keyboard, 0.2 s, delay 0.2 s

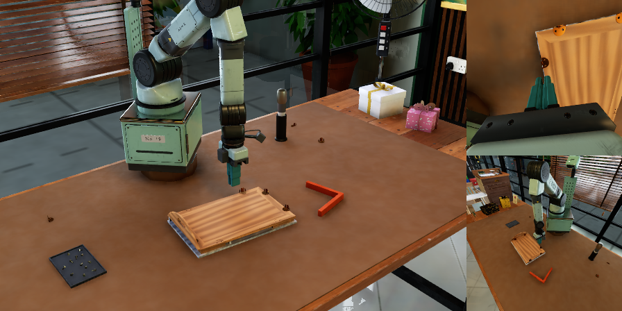R -15 803 1431, 0 100 0, 51 0 -86, 4. Camera 875, -1 45 89, 100 2 0

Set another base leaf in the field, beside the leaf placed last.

> a1 r11 z9
